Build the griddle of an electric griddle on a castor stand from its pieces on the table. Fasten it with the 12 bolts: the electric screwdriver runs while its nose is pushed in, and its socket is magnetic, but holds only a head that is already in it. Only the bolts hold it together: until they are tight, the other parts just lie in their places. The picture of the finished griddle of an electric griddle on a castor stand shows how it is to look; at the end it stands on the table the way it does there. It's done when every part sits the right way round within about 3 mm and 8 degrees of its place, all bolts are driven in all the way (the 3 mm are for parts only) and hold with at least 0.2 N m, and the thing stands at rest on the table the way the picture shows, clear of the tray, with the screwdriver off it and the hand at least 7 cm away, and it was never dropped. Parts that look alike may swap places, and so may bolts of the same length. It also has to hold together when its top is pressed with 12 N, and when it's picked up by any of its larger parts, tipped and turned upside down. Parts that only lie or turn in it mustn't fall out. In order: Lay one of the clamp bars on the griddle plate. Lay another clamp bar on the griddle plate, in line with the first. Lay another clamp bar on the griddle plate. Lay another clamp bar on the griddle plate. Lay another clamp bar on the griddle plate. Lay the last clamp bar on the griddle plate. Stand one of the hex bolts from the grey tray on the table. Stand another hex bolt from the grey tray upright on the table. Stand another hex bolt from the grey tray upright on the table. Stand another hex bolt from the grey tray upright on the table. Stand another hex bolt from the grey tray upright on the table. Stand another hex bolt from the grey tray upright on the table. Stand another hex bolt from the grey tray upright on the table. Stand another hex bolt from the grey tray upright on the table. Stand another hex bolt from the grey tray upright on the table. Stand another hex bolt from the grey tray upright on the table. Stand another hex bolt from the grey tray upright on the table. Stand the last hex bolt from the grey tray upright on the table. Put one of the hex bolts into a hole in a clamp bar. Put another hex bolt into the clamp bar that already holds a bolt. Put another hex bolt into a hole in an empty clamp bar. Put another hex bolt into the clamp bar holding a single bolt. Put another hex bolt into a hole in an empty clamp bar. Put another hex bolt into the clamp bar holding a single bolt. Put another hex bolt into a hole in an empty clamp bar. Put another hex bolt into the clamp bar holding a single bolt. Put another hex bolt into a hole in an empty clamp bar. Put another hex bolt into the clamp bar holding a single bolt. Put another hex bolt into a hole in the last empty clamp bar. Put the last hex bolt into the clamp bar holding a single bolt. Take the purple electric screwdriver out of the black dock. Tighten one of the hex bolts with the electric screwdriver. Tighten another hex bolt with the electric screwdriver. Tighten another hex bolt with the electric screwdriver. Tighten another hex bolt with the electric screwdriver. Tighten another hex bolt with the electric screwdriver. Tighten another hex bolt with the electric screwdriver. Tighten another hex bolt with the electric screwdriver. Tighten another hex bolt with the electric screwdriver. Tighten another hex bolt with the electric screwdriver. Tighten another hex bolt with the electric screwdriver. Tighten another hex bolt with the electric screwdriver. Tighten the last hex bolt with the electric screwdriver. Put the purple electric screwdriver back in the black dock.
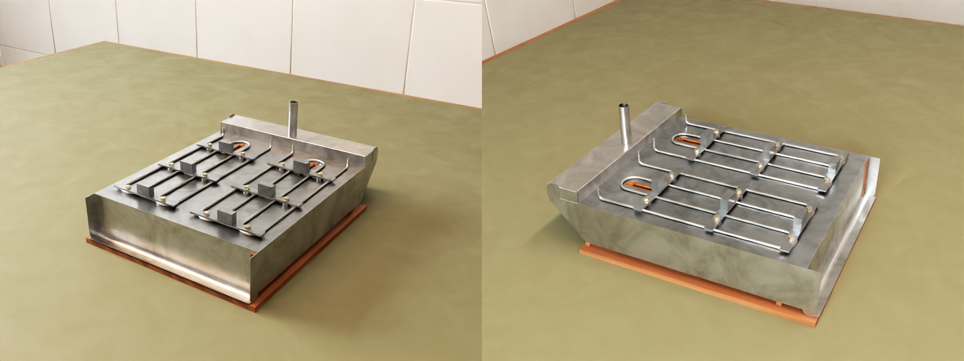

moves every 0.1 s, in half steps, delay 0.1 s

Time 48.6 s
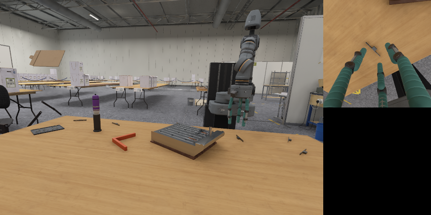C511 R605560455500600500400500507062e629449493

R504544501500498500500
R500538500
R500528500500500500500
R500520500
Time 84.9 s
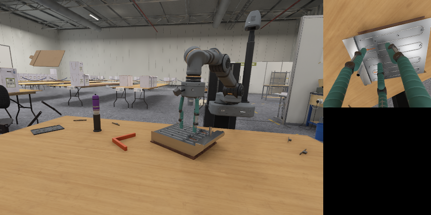C511 R533553418500600501402499520062e574481460

R505462496500498500500
R515468494500492500500
R529480492500484500500
R545492484500478500500
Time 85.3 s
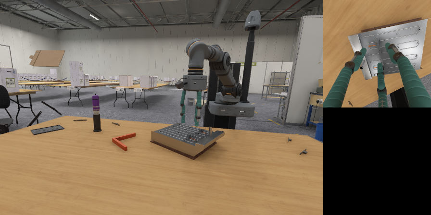C511 R536547417499600501401499516062e575479460

R557498480500472500500
R565500476501468498500
R572498474501464498500
R575500474500462500500
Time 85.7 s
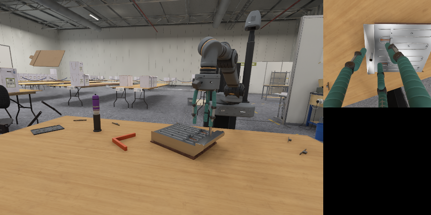C511 R551546411500600501401500490062e586475458

R574500475500462500500
R574500475500464500500
R573500472500464500500
R575500474501462498500
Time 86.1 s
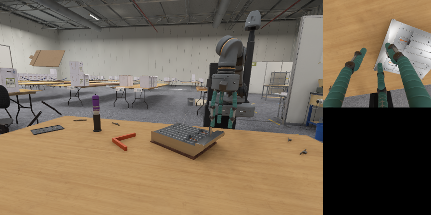C511 R567546405499600500407499462062e597472456

R575500474501462498500
R572500474500464500500
R573500472498464499500
R575500474500462497500
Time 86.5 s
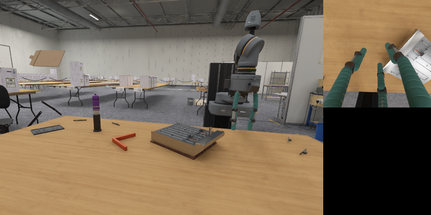C511 R583546400500600500422500437062e606472454

R574500475501462498500
R573500480500464500500
R574500488498464499500
R576498499498462499500
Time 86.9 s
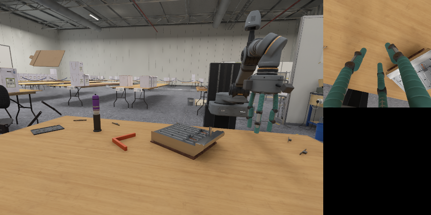C511 R600546395500600500443500418062e614471452

R575498506500462500500
R575500514500464500500
R576502519500464500500
R575500524500462500500
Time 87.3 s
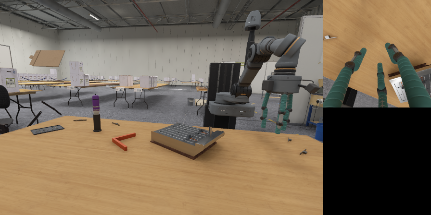C511 R614546397500600500466500406062e622468455

R573498522501462498500
R574500521501464498500
R574500521501464498500
R575500524500462500500
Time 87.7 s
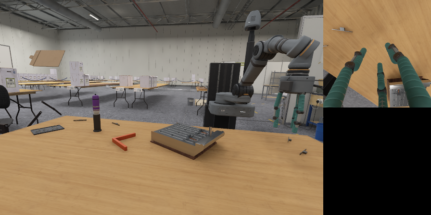C511 R633546402500600500497500400062e633463461

R575500524500462500500
R573500522500464500500
R573500522501464498500
R573500522501464498500
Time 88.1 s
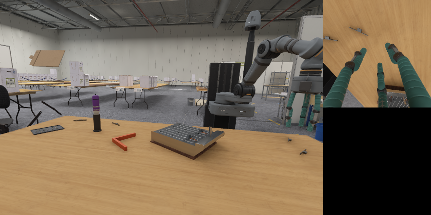C511 R649546408500600500526500403062e642461465

R573500522500464500500
R569508522500466500500
R560518517501472498500
R544534511501480498500
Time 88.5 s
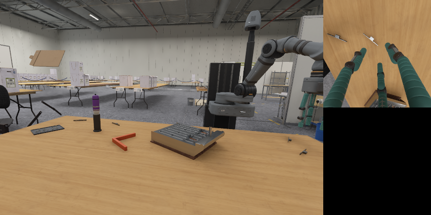C511 R664548412500600500549500413062e649461468

R531548508500486500500e527510498
R516560505500492500500
R508564503
R499558502498498499500
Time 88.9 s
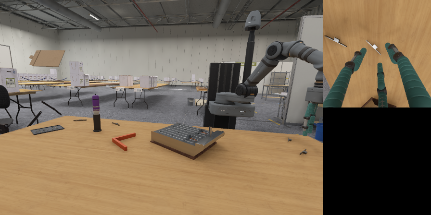C511 R669559413500600501555501417062e653463466

R499548502
R499536502
R498526499
R500516497
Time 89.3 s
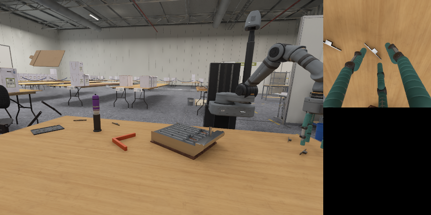C511 R668569413500600500556500417062e655466463

R500510500
hold
hold
hold
hold
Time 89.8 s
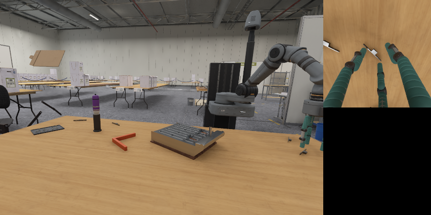C511 R668571413500600500556500417062e655467462

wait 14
R501502498500500500467
R501508498
R504514498
R504520498
R502522497499500502500
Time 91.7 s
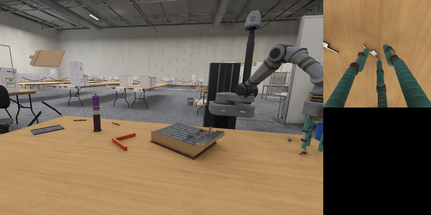C511 R669572413500600500556500417042e655468462

R501520498
R501516498
R500516500
R500516500
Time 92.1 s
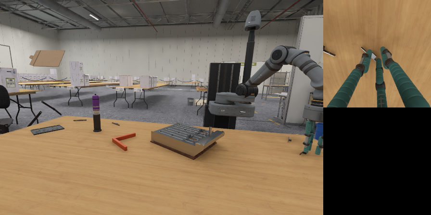C511 R669577413500600500556500417029e656470460

R499510502
R498504503
R498500503
hold
